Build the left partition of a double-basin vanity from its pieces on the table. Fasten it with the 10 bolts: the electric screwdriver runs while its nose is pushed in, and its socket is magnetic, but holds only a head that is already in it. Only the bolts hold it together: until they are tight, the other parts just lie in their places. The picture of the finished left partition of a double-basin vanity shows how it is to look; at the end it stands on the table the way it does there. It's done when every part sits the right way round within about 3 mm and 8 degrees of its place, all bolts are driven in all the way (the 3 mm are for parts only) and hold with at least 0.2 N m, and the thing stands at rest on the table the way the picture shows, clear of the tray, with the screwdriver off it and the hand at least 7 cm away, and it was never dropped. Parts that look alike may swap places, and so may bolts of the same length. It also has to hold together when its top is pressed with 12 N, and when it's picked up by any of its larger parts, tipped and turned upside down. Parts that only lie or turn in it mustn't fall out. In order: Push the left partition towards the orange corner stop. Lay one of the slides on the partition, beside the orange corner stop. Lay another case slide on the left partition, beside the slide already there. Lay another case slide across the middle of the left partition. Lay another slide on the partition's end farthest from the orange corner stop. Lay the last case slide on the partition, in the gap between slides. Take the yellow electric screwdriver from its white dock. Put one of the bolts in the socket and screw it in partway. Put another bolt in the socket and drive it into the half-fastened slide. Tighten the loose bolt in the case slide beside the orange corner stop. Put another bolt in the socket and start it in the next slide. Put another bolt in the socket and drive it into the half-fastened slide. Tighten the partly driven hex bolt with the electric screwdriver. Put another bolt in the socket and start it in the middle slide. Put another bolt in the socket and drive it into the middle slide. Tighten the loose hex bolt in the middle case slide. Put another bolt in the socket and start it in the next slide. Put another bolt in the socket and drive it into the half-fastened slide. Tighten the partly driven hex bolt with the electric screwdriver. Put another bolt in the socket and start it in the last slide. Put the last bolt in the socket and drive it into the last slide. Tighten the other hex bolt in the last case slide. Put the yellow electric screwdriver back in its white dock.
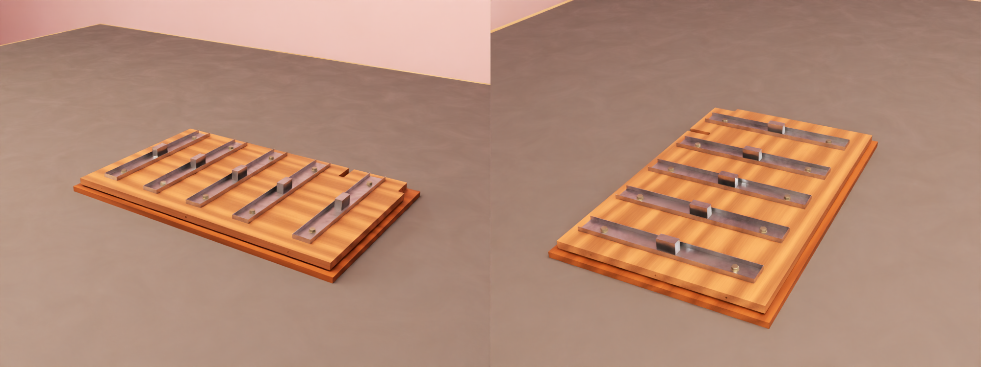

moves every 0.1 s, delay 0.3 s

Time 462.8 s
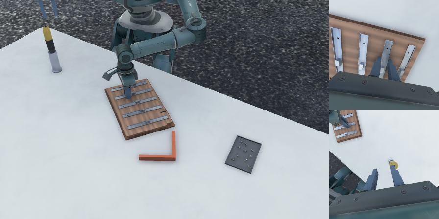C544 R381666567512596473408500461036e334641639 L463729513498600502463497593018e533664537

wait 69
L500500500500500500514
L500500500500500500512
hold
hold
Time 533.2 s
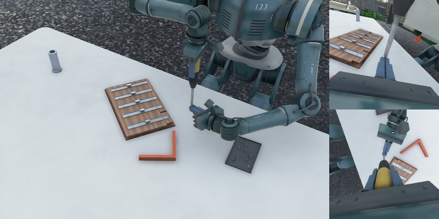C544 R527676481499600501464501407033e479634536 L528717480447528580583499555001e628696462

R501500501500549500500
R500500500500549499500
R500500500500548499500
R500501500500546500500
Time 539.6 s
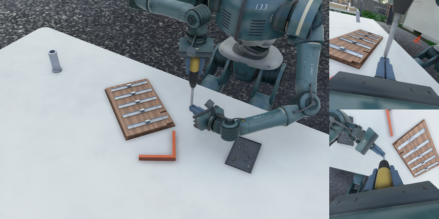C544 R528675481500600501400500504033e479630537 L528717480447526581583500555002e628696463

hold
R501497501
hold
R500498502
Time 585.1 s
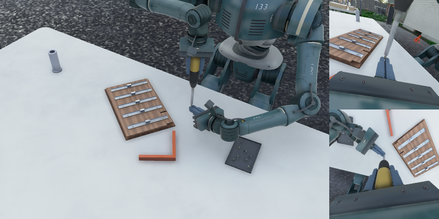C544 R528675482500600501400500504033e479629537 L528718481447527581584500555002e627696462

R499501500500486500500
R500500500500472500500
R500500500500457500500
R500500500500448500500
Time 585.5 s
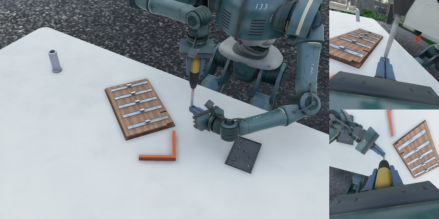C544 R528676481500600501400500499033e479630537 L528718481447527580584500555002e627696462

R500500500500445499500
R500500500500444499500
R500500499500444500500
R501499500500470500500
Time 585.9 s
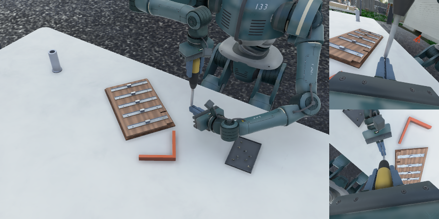C544 R528676481499600501420500441033e479632537 L528718480447527580584500555002e627696462

R501499500500510499500
R501499501500539499500e500494503
R500499500500548499500
R501499500500549499500
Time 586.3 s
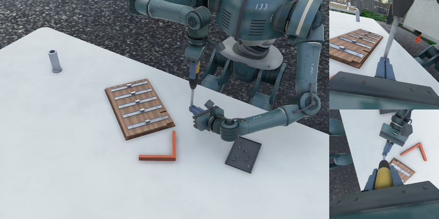C544 R528677481499600501463500407033e479635536 L528718481447527581584500555002e627696462

R501499500500548499500
R501500501500547500500
R501500500500545500500
R501500500500533500500
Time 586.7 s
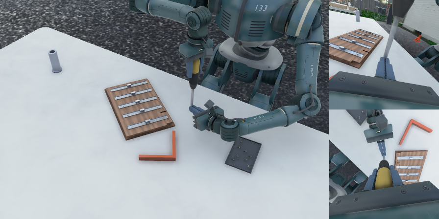C544 R528676481500600501413500451033e479633537 L528718481447527581584500555001e628697462

R500500500500516499500
hold
hold
R501499500
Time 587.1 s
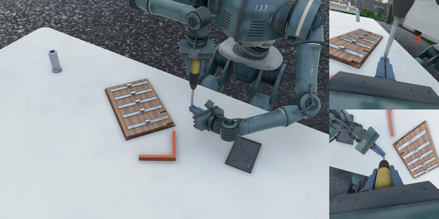C544 R528677481500600501400500503033e480631537 L528718481447527581584500555002e628697462

hold
hold
hold
hold
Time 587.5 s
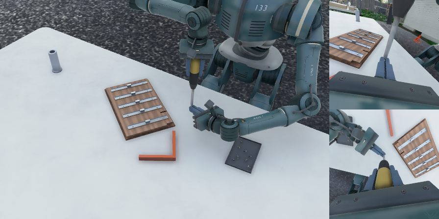C544 R528677481500600501400500504033e479631537 L528718481447527581584500555002e628697462

hold
hold
L500500500
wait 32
L500500500500500500514
L500500500500500500510
hold
hold
R499499500
R497497500 L503499496
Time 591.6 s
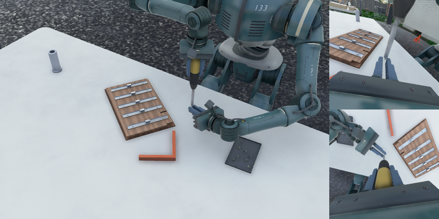C544 R528677481501600501400501504033e479631537 L528718480447527581584500555012e628697462

R491495498 L507497491499500500500
R480496495 L513497482495500498500e508487492
R468499493 L518499474489501496500
R457502490 L523503467481502494500
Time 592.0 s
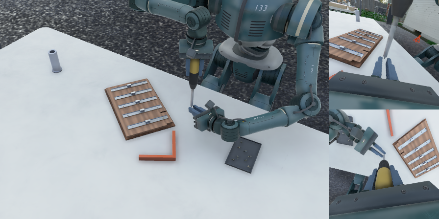C544 R527676481501600501400501504033e479631537 L529717479447527581584500555012e628696462

R451504488500500501500 L527506463475504492497
R449504488 L529507461471505490506
R449504489 L530507460470506489500
R449504489 L531507461470507488500
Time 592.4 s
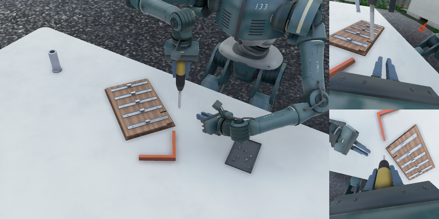C544 R513677478501600501400501504033e476631541 L537718468451546574585505553012e632690457

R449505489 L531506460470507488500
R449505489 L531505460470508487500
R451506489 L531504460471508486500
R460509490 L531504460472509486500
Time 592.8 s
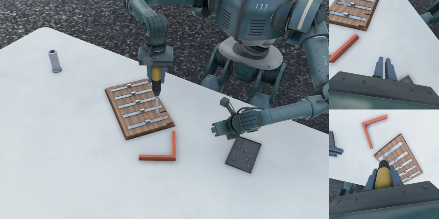C544 R492679473501600501400501504033e474634544 L550720451467580551590511541008e638678451

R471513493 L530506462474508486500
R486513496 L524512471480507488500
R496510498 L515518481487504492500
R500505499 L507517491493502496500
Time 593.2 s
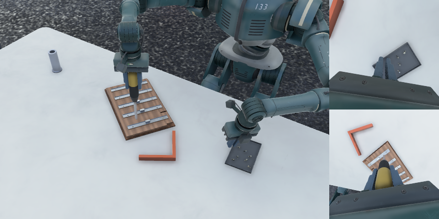C544 R473683469501600501400501504033e474636543 L563722435489598516596507526008e641669448

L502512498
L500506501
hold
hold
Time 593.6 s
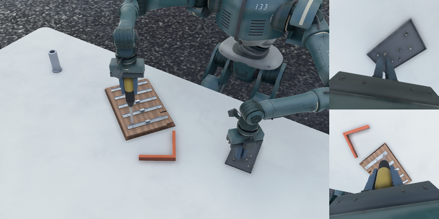C544 R471687468500600501400500504033e474638542 L568728428499600499598501520008e641667447

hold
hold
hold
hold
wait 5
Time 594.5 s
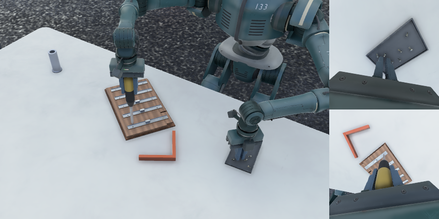C544 R471686468500600501400500504033e474638542 L568729428499600499598501520008e641668448

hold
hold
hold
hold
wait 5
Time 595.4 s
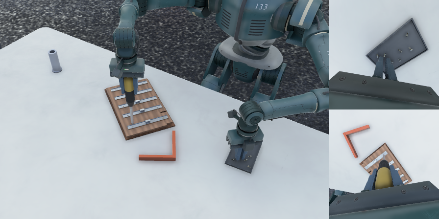C544 R471686468500600501400500504033e474638542 L568729428499600499598501520008e641668448

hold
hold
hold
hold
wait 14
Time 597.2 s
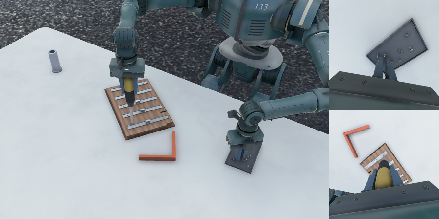C544 R471686468500600501400500504033e474638542 L568729428499600499598501520008e641668448

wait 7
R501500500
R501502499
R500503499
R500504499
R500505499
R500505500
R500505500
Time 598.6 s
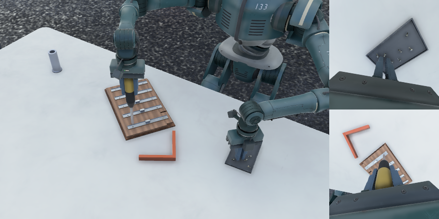C544 R471687468500600501400500504033e474639542 L568729428499600499598501520008e641668448

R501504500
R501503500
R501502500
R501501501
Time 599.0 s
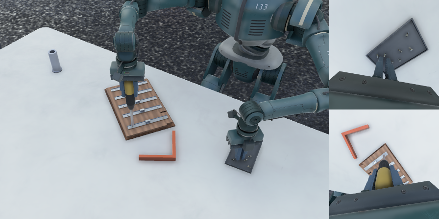C544 R471690467500600501400500504033e474640542 L568729428499600499598501520008e641668448

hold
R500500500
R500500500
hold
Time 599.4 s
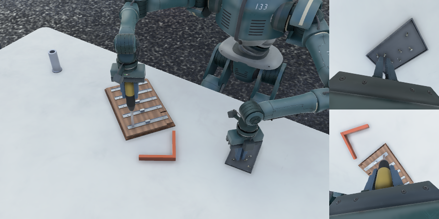C544 R471691468500600501400500504033e474641542 L568729428499600499598501520008e641668448

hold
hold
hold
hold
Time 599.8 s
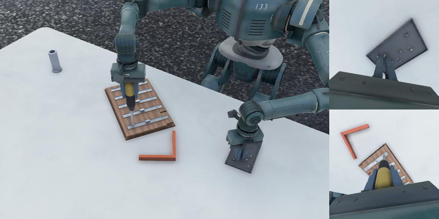C544 R471691468500600501400500504033e474641542 L568729428499600499598501520008e641668448

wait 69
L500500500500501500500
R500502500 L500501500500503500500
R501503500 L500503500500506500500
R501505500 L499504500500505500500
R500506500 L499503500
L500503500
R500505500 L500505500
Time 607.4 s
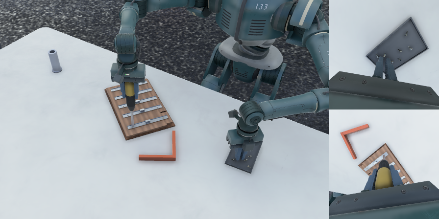C544 R471691468500600501400500504033e474641542 L568729428499600499599501516008e641668448

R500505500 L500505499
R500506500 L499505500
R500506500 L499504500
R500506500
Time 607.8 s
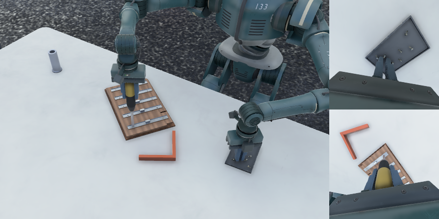C544 R471692468500600501400500504033e474641542 L568731428499600499599501514008e641669448

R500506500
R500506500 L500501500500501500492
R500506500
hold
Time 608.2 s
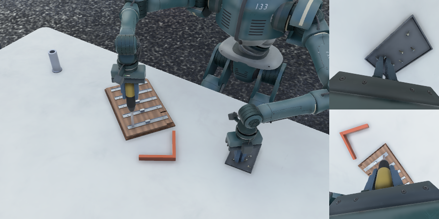C544 R471692468500600501400500504033e474641542 L568732428499600499599501514008e641669448

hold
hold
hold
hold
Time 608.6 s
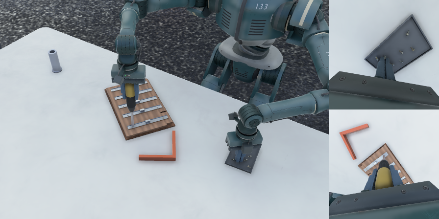C544 R471693468500600501400500504033e474641542 L568732428499600499599501513001e641669448

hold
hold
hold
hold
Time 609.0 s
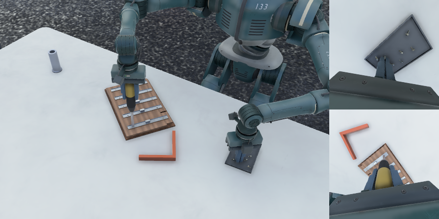C544 R471693468500600501400500504033e474641542 L568732428499600499599501513001e641669448

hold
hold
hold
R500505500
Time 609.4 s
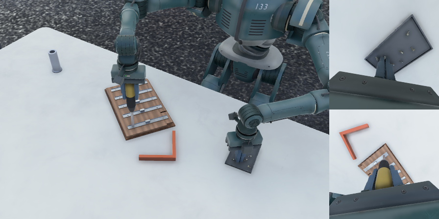C544 R471693468500600501400500504033e474641542 L568732428499600499599501513002e641669448

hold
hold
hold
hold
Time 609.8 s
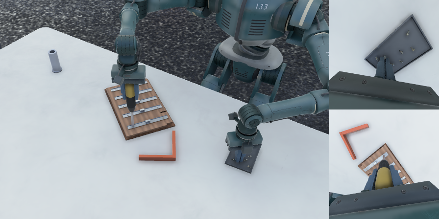C544 R471693468500600501400500504033e474641542 L568732428499600499599501513002e641669448

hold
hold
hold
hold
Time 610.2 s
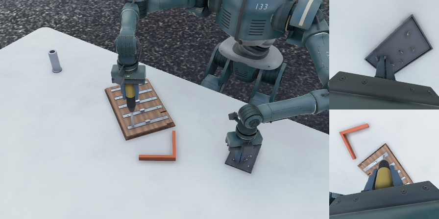C544 R471693468500600501400500503033e474641542 L568732428499600499599501513002e641669448

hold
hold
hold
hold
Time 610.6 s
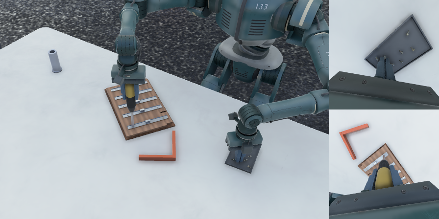C544 R471693468500600501400500504033e474641542 L568732428499600499599501513002e641669448

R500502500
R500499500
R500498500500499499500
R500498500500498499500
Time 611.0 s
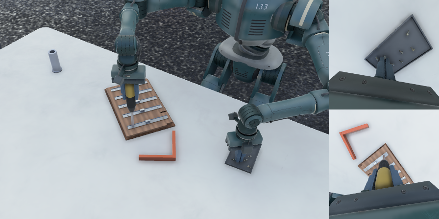C544 R471693468500600501400500504033e474641542 L568732428499600499599501513002e641669448

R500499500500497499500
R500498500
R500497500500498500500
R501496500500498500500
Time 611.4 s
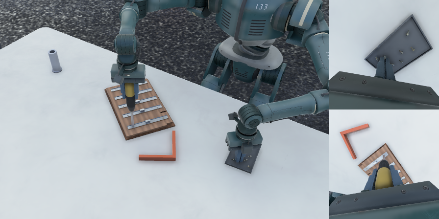C544 R471692468500600501400500502033e474641542 L568732428499600499599501513002e641669448

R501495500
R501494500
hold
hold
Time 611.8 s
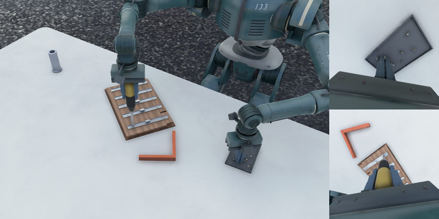C544 R471692468500600501400500499033e474641542 L568732428499600499599501513002e641669448

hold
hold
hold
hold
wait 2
